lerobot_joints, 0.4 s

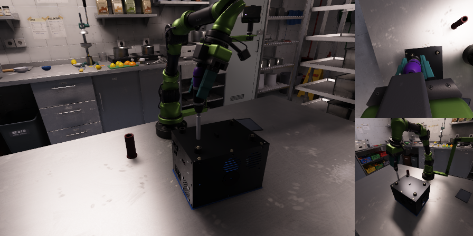R joints 8 20 10 63 -68 119 50, 436 -97 359, 0 -40 -92, -100 4 -1, 34. Camera 886 -369 524, -83 38 -42, 43 90 -3
{"j1.pos": 8.4, "j2.pos": 20.5, "j3.pos": 10.5, "j4.pos": 63.4, "j5.pos": -67.7, "j6.pos": 119.3, "j7.pos": 50.1, "grip.pos": 37}

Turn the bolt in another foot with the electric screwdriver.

{"j1.pos": 8.8, "j2.pos": 24.7, "j3.pos": 9.7, "j4.pos": 58.6, "j5.pos": -68.1, "j6.pos": 119.3, "j7.pos": 48.5, "grip.pos": 0}
